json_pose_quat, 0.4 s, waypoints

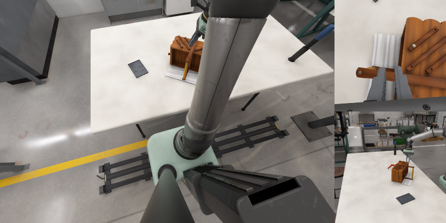R 511 -151 224, 18 36 -92, 91 -42 1, 13. Base. Camera -10 134 623, 39 -11 -91, -28 -96 0
{"arm": {"position": [0.511, -0.151, 0.224], "rotation": [0.104, -0.826, -0.526, -0.175], "gripper": 0.013}, "base": [0.000, 0.000, 0.000]}

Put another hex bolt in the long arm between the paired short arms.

{"arm": {"position": [0.523, -0.111, 0.215], "rotation": [0.091, -0.687, -0.715, -0.095]}}
